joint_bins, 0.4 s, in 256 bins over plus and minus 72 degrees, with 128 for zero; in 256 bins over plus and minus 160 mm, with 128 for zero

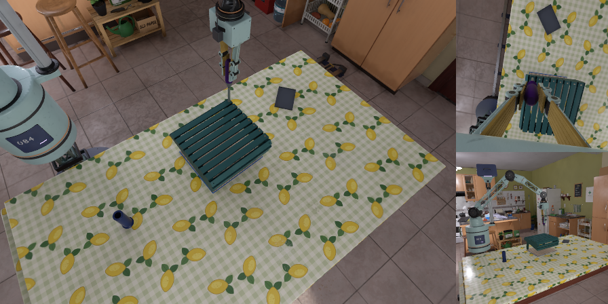R joints -62 45 82 0 53 148, 452 789 342, 0 0 -100, 100 7 0, 30. Torso joints 231. Base. Camera 1076 345 1050, -41 29 -87, 57 82 0

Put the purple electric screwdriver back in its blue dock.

134 122 137 128 126 122 0 128 128 128 128
